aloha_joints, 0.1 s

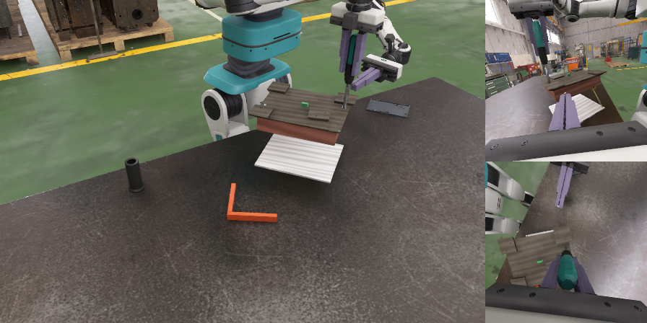R joints 103 26 -88 85 -79 98 -37, 496 -112 311, 1 0 -100, 99 12 1, 27. L joints 35 47 -56 92 -38 52 -96, 431 41 185, 0 -99 -14, -100 0 -1, 2. Torso joints 393. Base. Camera 1111 -1067 802, -60 54 -59, 67 74 0
[0.607, 0.828, -0.981, 1.611, -0.662, 0.915, -1.674, 0.01, 1.791, 0.456, -1.534, 1.487, -1.386, 1.713, -0.641, 0.21, 0.393, 0.000, 0.000, 0.000]

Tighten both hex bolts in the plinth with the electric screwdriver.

[0.606, 0.828, -0.980, 1.611, -0.662, 0.915, -1.675, 0.00, 1.806, 0.459, -1.551, 1.500, -1.373, 1.704, -0.188, 0.13, 0.394, 0.000, 0.000, 0.000]
